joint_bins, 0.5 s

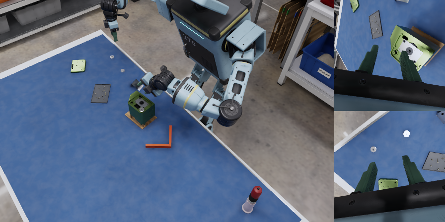R joints 7 81 19 125 -94 99 -130, 338 -448 220, -1 0 -100, 32 95 0, 51. L joints 90 37 -71 113 -95 59 -92, 461 11 240, 10 -68 -73, -27 69 -67, 43. Torso joints 452. Base. Camera 1017 871 1329, -40 -48 -78, -78 63 1

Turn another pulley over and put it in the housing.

103 95 119 95 82 104 109 106 97 142 152 143 155 80 79 110 128 128 128 128
